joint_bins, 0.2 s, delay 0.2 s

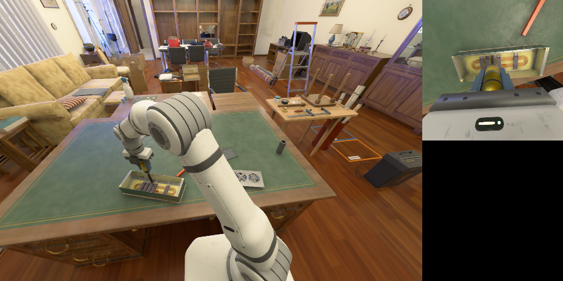R joints -45 32 92 0 56 -119, 466 406 159, 0 1 -100, -29 -96 -1, 32. Torso joints 430. Base. Camera 7 140 709, 74 -9 -66, -12 -99 0

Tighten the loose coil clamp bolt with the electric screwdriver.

128 129 128 128 127 128 0 128 128 128 128
